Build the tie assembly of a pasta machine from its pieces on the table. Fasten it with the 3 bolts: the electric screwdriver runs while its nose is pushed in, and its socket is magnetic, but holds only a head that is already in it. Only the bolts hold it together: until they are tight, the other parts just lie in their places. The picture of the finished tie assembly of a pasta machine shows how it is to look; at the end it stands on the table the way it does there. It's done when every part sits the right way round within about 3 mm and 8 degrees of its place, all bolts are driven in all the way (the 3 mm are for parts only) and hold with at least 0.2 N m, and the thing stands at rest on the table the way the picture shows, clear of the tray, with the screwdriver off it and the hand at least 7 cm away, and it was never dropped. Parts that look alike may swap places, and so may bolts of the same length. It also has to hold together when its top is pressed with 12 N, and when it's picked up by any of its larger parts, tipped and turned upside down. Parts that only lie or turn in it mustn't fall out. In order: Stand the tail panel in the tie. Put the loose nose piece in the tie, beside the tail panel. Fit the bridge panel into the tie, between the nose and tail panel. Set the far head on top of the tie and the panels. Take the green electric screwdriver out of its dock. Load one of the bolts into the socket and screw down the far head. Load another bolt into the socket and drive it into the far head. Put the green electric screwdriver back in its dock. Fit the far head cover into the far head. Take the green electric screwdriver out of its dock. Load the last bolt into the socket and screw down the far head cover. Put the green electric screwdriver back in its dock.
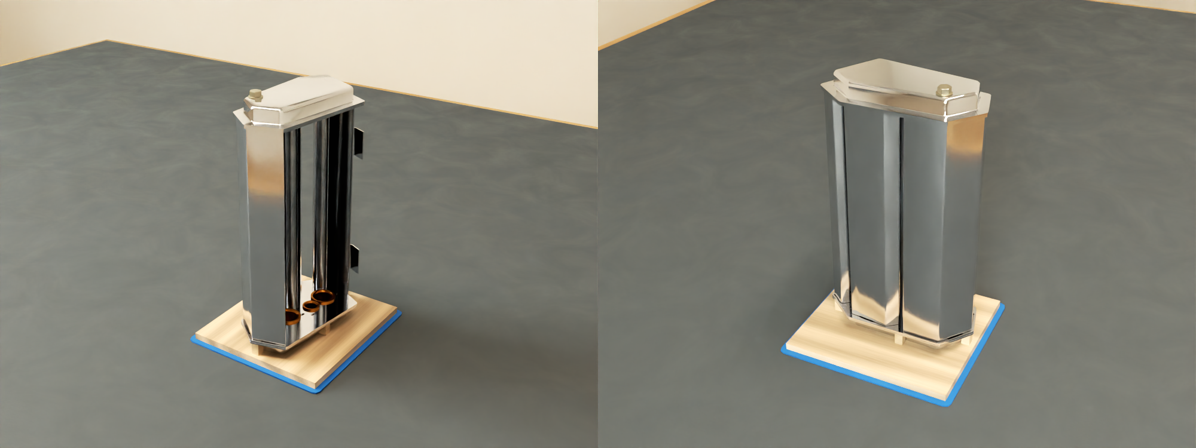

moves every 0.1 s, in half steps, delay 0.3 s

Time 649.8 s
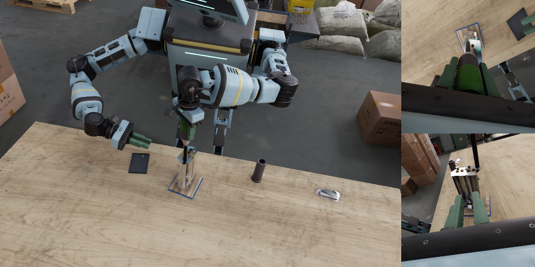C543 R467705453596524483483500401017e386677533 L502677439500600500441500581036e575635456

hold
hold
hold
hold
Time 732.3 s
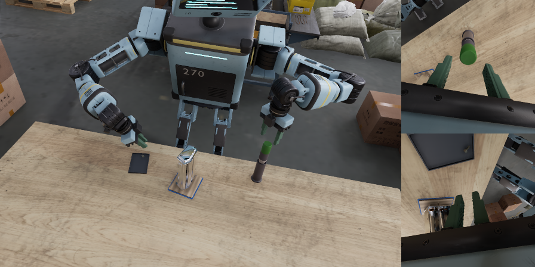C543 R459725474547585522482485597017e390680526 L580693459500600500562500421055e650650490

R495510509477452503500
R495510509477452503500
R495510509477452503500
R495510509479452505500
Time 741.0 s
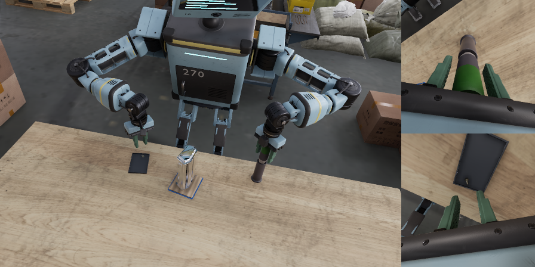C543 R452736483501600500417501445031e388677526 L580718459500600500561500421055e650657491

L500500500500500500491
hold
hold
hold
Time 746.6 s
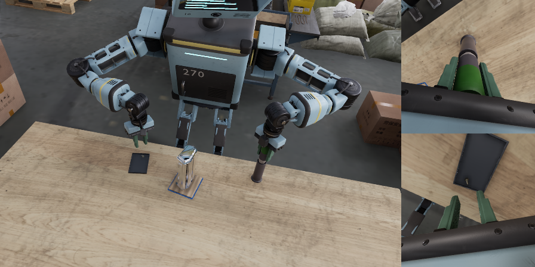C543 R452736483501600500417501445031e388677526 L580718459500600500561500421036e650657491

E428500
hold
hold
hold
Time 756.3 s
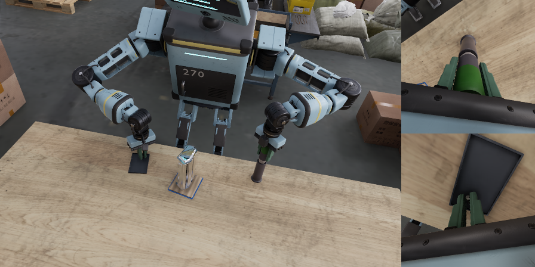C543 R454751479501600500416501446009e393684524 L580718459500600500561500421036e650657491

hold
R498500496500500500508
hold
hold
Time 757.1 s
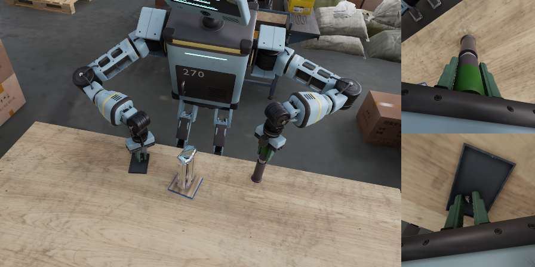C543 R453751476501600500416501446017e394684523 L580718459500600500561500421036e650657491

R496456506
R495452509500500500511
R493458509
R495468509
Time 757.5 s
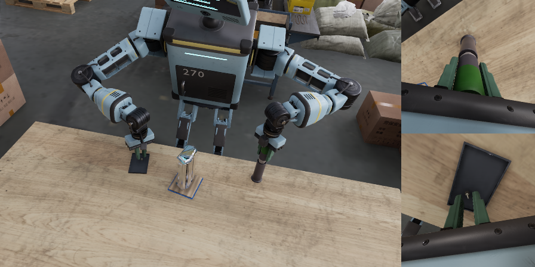C543 R453746476501600500416501445024e393682523 L580718459500600500561500421036e650657491

R496478506
R497486503
R499492503
R500496500500500500504
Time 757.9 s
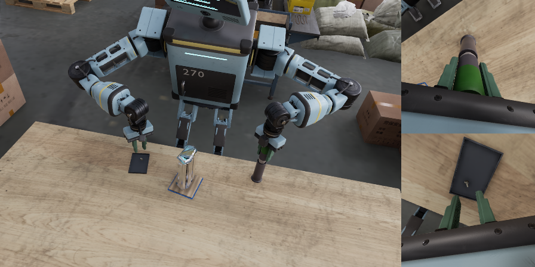C543 R452738478501600500416500445028e390678524 L580718459500600500561500421036e650657491

hold
hold
R500500500
hold
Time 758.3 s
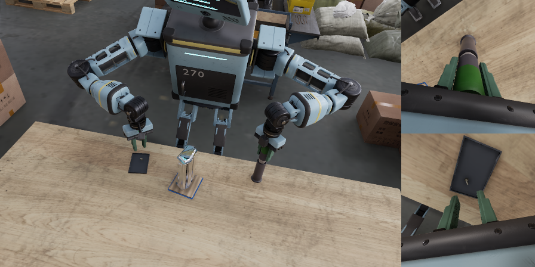C543 R452736479501600500416500445032e389677524 L580718459500600500561500421036e650657491

hold
R500500500500500500503
hold
R500500500500500500496
hold
R500500500500500500497
hold
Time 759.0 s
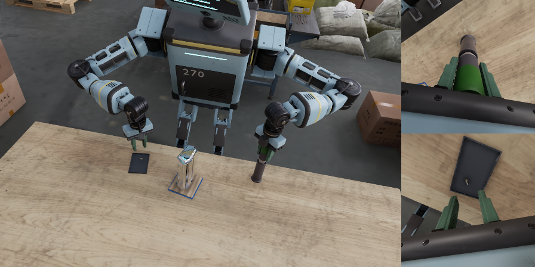C543 R452736479501600500416500445035e390677524 L580718459500600500561500421036e650657491

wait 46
R500506500500500500496
R500522500
R500536500500500500496
R501546502500498500500
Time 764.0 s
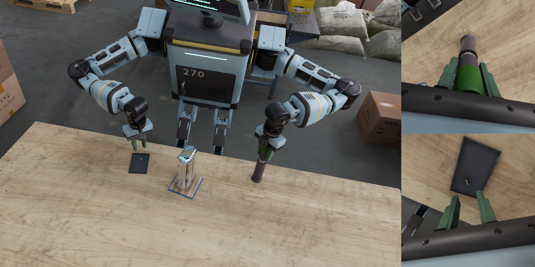C543 R452736479501600500416500445030e390677524 L580718459500600500561500421036e650657491

R501548502500498500496
R500538500
R500528500500500500495
R500518500
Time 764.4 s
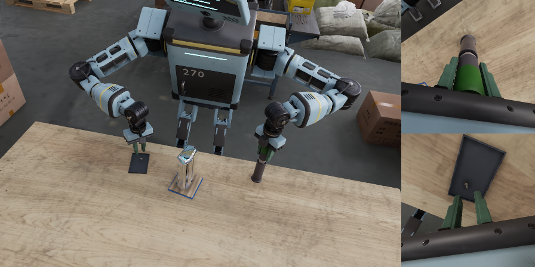C543 R452743479500600500417500445022e390680525 L580718459500600500561500421036e650657491

R500512500
R500508500
R501506502
R500506500
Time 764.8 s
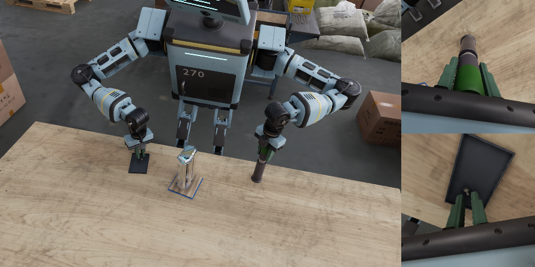C543 R452750479501600500417501445013e392683525 L580718459500600500561500421036e650657491

R500506500
R502504499
R502502499
R500502500
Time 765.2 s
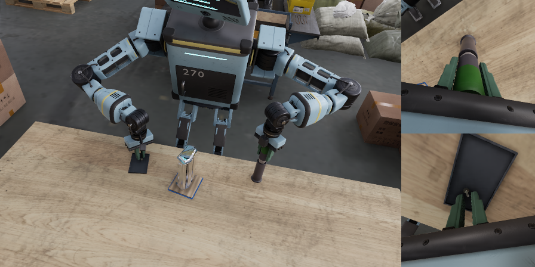C543 R452751479501600500417501445013e392683525 L580718459500600500561500421036e650657491

hold
hold
hold
hold
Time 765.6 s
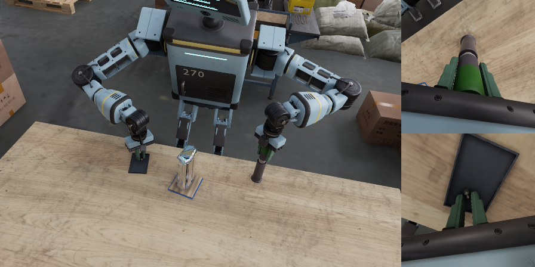C543 R452752479501600500417501445013e392684525 L580718459500600500561500421036e650657491

hold
hold
R500500500500500500487
hold
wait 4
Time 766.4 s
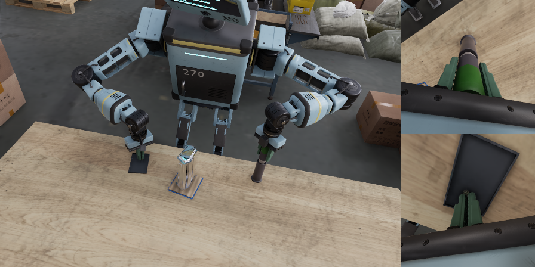C543 R452752479501600500417501445004e392684525 L580718459500600500561500421036e650657491

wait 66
R500492500 L500486500
R500482500 L500466500
R500472496497500499500e495482498 L500444500
R501466493 L500432500
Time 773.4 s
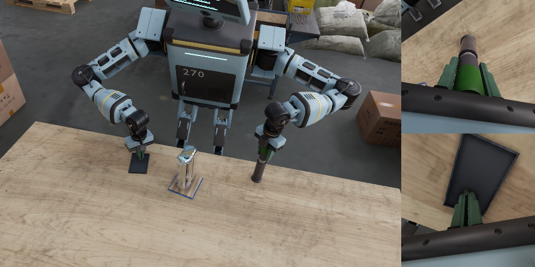C543 R452752479501600500417501445003e392684525 L580718459500600500561500421036e650657491

R504458488495502498500 L500418500
R505450481492502497500 L500406500
R509436470490502496500 L497400499
R513422458485502495500 L490406496
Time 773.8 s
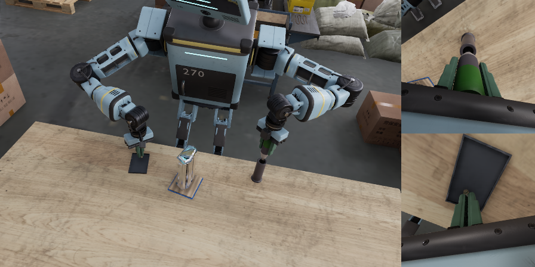C543 R452746478501600499417500445003e391681525 L580708459500600500561500421036e651654491

R514414451482502494500 L468418491499498498500e469470461
R513410449482502492500 L442432485
R513410449481502491500 L425442481500500500500
R515414453482502492500 L416448481e427472433
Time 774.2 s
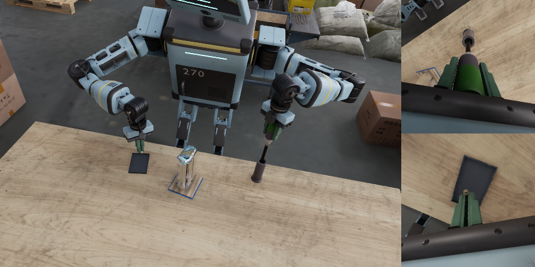C543 R454732471504599490416498446003e390676523 L579687459500600500561500421036e649648488

R517408452482502492500 L414446480e426452442
R518412454481502491500 L415448479e424446452
R524424453478502488500 L416448481e425440464
R536440451474500485500e508490484 L416448481e423440471
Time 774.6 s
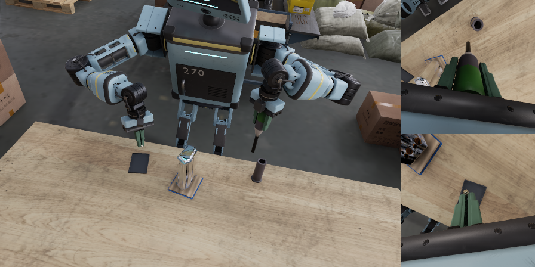C543 R457712460509597476415495448003e391669519 L564674455500600500561500421036e635642474

R545458451472498484500 L415450479
R550466453469498483500 L416452481e418448480
R555462455467496479500 L420444484e424438495
R556476464469494478500e513526495 L429454486
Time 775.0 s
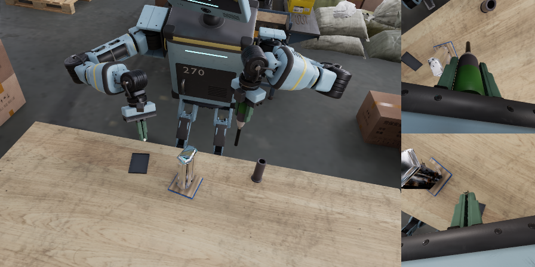C543 R463695449518590460414495450003e392665514 L545662451500600500561500421036e618629466

R561486470471490477500 L444462491e441474494
R565488475470488475500e516530506 L458462492
R569516484475488476500 L471490493e466496497
R571514488475486476500 L479488496
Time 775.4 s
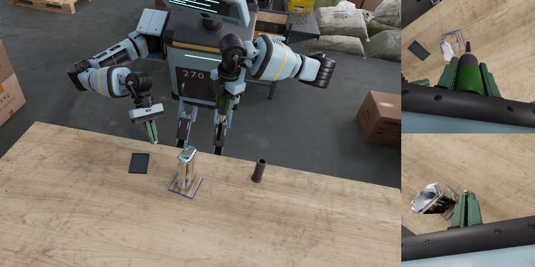C543 R475690440531575442415496448003e395671511 L528653447501600501562500421036e600619462

R575496497473484477500 L487478499
R582508516476482480500 L494494502
R584506524479480481500
R581502529482480482500
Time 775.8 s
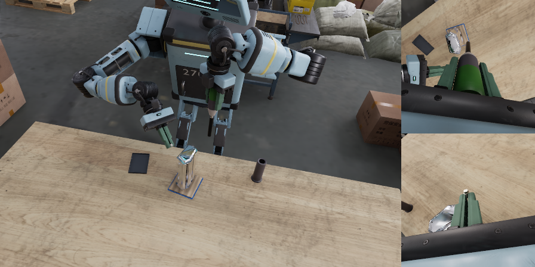C543 R490688435549555432419499441003e399679511 L520647445500600500561500421036e592615462

R570502527485482485500
R553500523488486488500 L500498500
R537500517492490490500
R526500511495492493500
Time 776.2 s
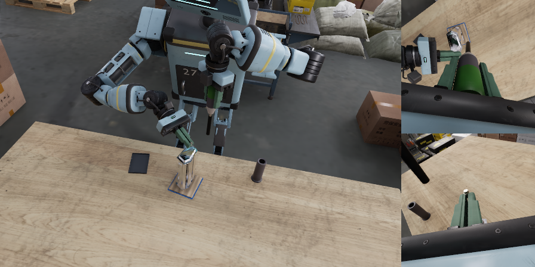C543 R508689440566535433429500430003e406689511 L519646445500600500561500421036e591615462

R516502506497496497500
R508502503
hold
hold
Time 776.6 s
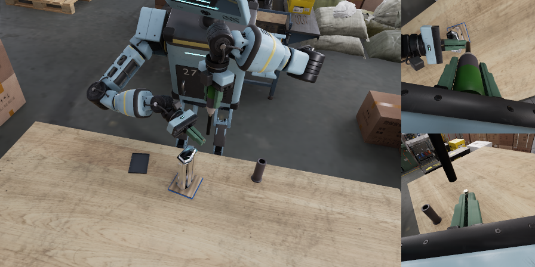C543 R517689443574525437435500424003e410694512 L519646445500600500561500421036e591615462

hold
R500500500
hold
hold
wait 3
